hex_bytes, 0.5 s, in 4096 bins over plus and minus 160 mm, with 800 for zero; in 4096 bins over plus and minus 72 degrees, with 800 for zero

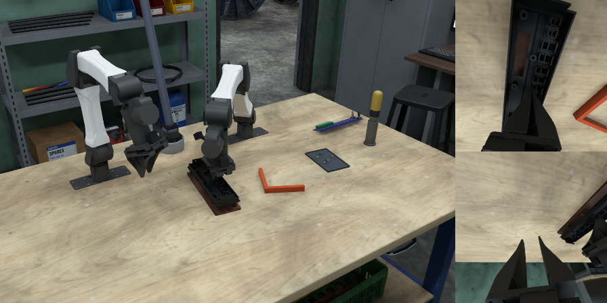R -237 704 1174, 32 93 -19, 54 -1 84, 28. L -41 804 1310, 1 100 0, 92 -1 40, 0. Camera 853, 0 48 88, 100 0 0

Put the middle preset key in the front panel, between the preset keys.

800800800800800800A2E8048007FF80C80B7FFCBF
